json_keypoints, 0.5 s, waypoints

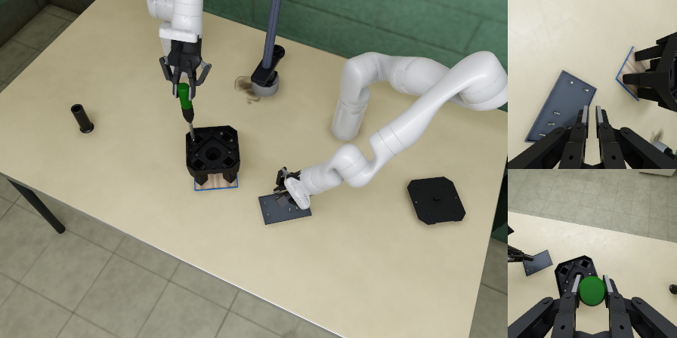R 398 -59 1118, 51 12 -85, 21 -98 -1, 31. L 433 249 863, 0 -53 -85, -35 -79 50, 10. Camera 1017 433 1987, -47 -22 -85, -43 90 1
{"right": {"points": [336.5, -73.4, 1220.5, 392.4, -34.7, 1118.4, 403.1, -84.1, 1118.1]}, "left": {"points": [433.0, 312.7, 964.4, 427.8, 237.1, 870.1, 438.4, 260.9, 855.2]}}

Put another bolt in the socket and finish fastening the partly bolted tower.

{"right": {"points": [336.6, -78.1, 1207.2, 395.9, -54.7, 1105.1, 400.0, -74.2, 1104.9]}, "left": {"points": [426.5, 293.1, 963.9, 428.6, 246.8, 852.0, 425.7, 278.6, 843.6]}}
